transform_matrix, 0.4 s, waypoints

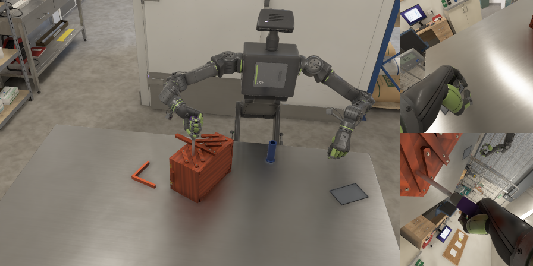R 674 -348 1112, 96 14 -25, -19 97 -18, 0, tips 35 62 103, 20 35 71, 6 35 70, -9 31 65, -21 38 54. L 502 261 902, -5 -29 -96, -99 17 0, 0, tips 18 -36 106, 19 -58 108, 7 -44 74, -10 -41 66, -21 -39 60. Base. Camera 1958 -255 2090, -80 -4 -60, -7 100 1
right matrix: -0.213 -0.189 0.959 0.674 -0.217 0.966 0.143 -0.348 -0.953 -0.178 -0.247 1.112; gripper: 0.000; thumb: 0.035 0.062 0.103; index: 0.020 0.035 0.071; middle: 0.006 0.035 0.070; ring: -0.009 0.031 0.065; little: -0.021 0.038 0.054
left matrix: -0.163 -0.985 -0.051 0.502 -0.942 0.171 -0.288 0.261 0.293 0.001 -0.956 0.902; gripper: 0.000; thumb: 0.018 -0.036 0.106; index: 0.019 -0.058 0.108; middle: 0.007 -0.044 0.074; ring: -0.010 -0.041 0.066; little: -0.021 -0.039 0.060
base: 0.000 0.000 0.000

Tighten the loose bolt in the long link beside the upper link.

right matrix: -0.212 -0.189 0.959 0.675 -0.216 0.966 0.142 -0.349 -0.953 -0.177 -0.245 1.105; thumb: 0.034 0.064 0.103; index: 0.022 0.046 0.056; middle: 0.005 0.044 0.058; ring: -0.009 0.042 0.052; little: -0.021 0.039 0.055
left matrix: -0.162 -0.986 -0.049 0.502 -0.943 0.170 -0.287 0.261 0.291 0.000 -0.957 0.902; middle: 0.007 -0.043 0.073
base: -0.001 0.000 0.000
